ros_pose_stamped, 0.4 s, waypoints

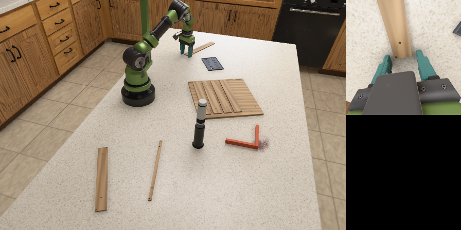R 116 504 15, 0 0 -100, 88 -48 0, 56. Camera 465 -931 772, -22 72 -66, 95 30 1
pose: {position: {x: 0.1161, y: 0.5041, z: 0.0146}, orientation: {x: 0.859, y: 0.512, z: 0.000, w: 0.002}}
gripper: {position: 0.0563}

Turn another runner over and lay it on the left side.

pose: {position: {x: 0.1159, y: 0.5042, z: 0.0131}, orientation: {x: 0.859, y: 0.512, z: 0.000, w: 0.002}}
gripper: {position: 0.0163}
